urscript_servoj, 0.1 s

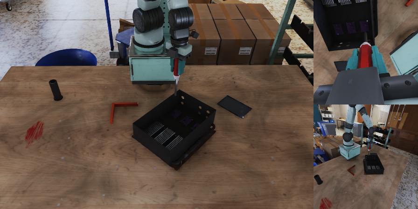R joints -34 8 -12 134 2 38 61, 291 95 284, 0 0 -100, -64 -77 0, 27. Camera 1176 1 897, -74 1 -67, 1 100 0
servoj([-0.6012, 0.1323, -0.2071, 2.3396, 0.0420, 0.6684, 1.0586])
rq_move(182)

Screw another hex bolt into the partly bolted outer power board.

servoj([-0.6578, 0.1306, -0.1555, 2.3038, 0.0294, 0.7047, 1.0749])
rq_move(255)
